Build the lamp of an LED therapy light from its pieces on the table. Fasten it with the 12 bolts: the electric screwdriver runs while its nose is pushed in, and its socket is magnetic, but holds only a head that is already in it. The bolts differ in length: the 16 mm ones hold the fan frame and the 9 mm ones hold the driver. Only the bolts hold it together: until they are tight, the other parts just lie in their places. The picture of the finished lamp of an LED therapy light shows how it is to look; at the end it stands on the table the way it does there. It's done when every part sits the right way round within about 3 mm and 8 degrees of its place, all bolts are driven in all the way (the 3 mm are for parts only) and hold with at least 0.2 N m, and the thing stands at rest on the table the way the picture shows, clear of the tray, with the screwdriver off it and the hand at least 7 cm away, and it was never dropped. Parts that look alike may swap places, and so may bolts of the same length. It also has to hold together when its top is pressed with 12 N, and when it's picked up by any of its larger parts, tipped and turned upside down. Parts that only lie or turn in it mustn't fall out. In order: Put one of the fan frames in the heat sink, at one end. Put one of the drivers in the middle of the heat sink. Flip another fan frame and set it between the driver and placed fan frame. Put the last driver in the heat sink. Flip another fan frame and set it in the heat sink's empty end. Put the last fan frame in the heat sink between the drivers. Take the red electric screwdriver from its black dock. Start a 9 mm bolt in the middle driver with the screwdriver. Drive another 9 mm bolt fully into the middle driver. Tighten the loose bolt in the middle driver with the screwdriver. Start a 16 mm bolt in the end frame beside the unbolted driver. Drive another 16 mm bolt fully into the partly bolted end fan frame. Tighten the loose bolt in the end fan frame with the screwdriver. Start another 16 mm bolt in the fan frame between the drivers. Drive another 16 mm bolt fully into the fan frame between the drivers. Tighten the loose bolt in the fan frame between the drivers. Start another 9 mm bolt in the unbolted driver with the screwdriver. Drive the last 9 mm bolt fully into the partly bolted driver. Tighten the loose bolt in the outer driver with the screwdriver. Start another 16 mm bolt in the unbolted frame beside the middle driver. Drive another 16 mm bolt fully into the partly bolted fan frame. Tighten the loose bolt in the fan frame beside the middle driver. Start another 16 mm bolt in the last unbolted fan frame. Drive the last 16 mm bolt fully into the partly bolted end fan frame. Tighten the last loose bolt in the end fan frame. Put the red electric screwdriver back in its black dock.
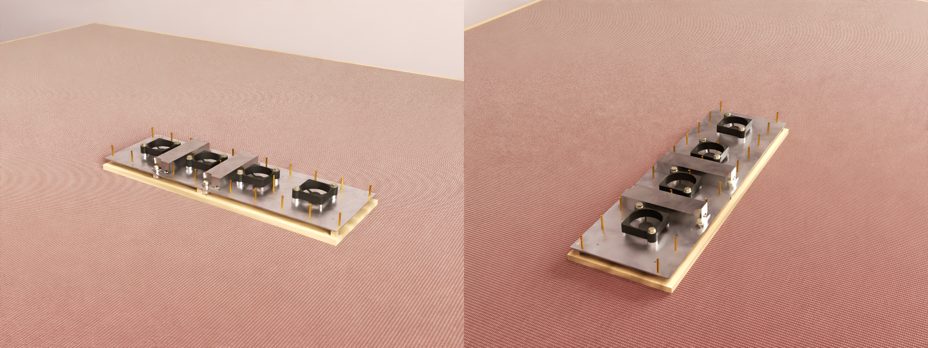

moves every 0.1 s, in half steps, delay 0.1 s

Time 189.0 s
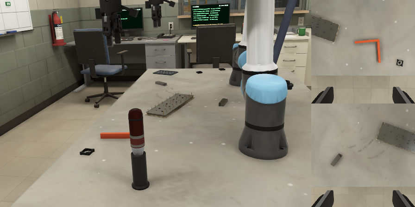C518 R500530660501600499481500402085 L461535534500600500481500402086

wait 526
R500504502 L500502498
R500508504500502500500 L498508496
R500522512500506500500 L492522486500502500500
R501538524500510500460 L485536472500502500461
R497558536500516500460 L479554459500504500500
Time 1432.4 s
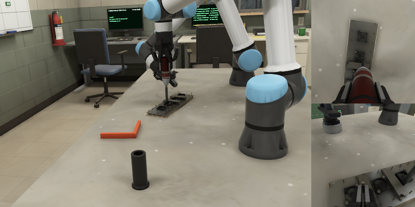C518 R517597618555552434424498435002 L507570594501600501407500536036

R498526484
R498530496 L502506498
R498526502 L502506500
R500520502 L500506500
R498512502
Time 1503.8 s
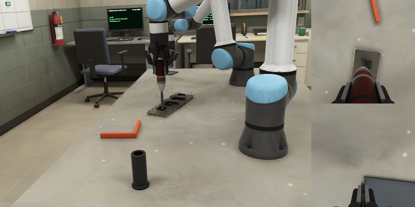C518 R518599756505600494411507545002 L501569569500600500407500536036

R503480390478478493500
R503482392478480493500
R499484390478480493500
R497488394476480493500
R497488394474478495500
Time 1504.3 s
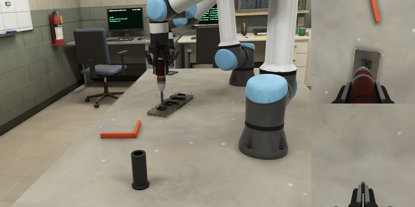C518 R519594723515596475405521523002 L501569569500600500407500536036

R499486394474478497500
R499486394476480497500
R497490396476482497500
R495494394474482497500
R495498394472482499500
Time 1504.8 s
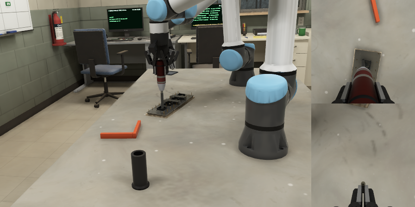C518 R518591695524588459403526499002 L501569569500600500407500536036

R495500390472482499500
R495502390472482501500
R497506392472482501500
R499508392472484501500
R497508394472486503500
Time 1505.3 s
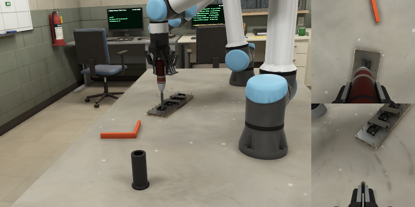C518 R518591668532577446405524478002 L501569569500600500407500536036

R495508394472486505500
R495514392470486505500
R495518386470486505500
R497518386470488505500
R497516392472488505500
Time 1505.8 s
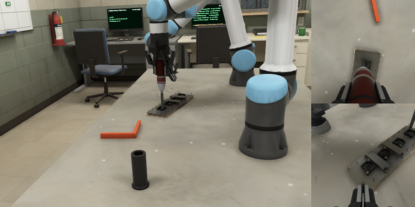C518 R517594638539563433409513460002 L501569569500600500407500536036

R497516404474490505500
R498516422476492505500
R500518446482496505500
R501522466488498502500
R498528484
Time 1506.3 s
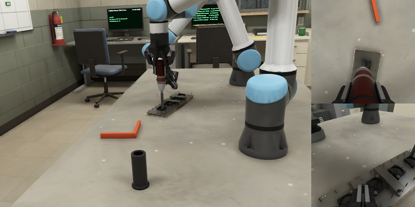C518 R517599617543550425413501451002 L501569569500600500407500536036

R498530494
R498524500
R500516500
R500510500
R500506500
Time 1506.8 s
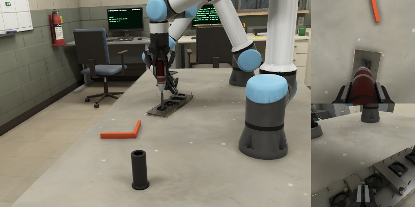C518 R517604616543549424413501451002 L501569569500600500407500536036

R500506500
R500506500
hold
R500506500
hold
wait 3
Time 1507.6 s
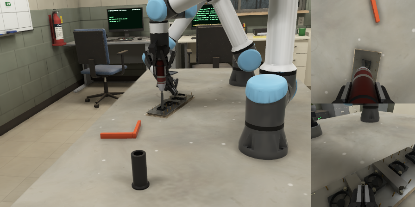C518 R517605616543549424413501451002 L501569569500600500407500536036

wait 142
L500500500
L500496500
L500484500
L498464500
L498450506
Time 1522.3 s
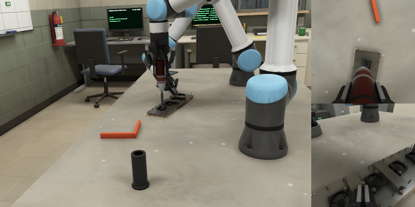C518 R517605616543549424413501451002 L501568569500600500407500536036

L498450512
L497458528
L493460548
R500506500 L490460568
L489456586
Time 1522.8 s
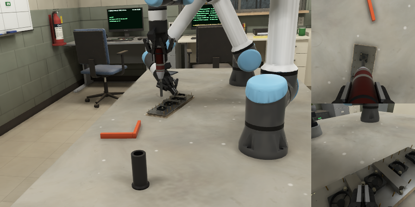C518 R517605616543549424413501451002 L500555577500600500407500535036

R500504500 L489454592
R500498500 L489454592
R500488500 L491456586
R500474498 L496464576
R498466498 L500472562
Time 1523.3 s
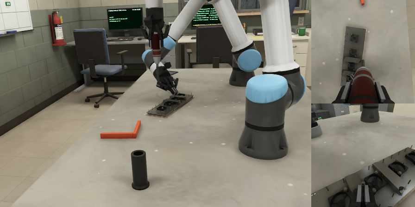C518 R517604616543549424413501451002 L497543601500600500407500536036

R494468498498500498500 L499480544
R484474496492498496500 L499488530
R476480495488496492500 L498494514
R464482493482494489500
R454482493478494485500 L500498500
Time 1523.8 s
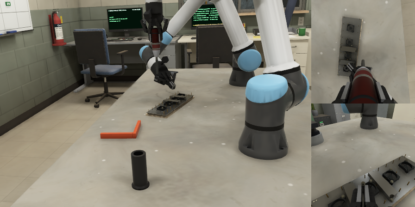C518 R513596615546543422414501450002 L497540610501600500407500536036

R448480494475494483500
R448480496474494485500
R452482495474494487500
R460486497478496487500
R470488497484498488500
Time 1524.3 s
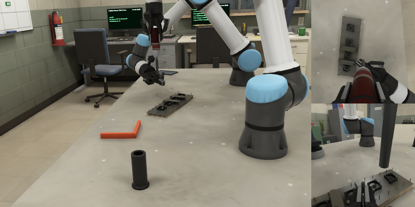C518 R501591613553522418416501445002 L497540610500600500407500536036

R478492497488498492500
R484498496490498494500
hold
R498502500
hold
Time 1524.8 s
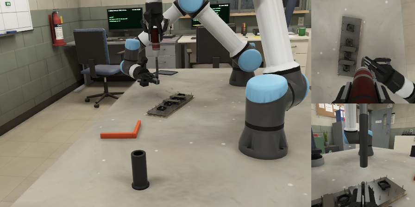C518 R496590613556510418417501444002 L497540610501600500407500536036

hold
hold
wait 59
L500502502
L502514502
L502522502
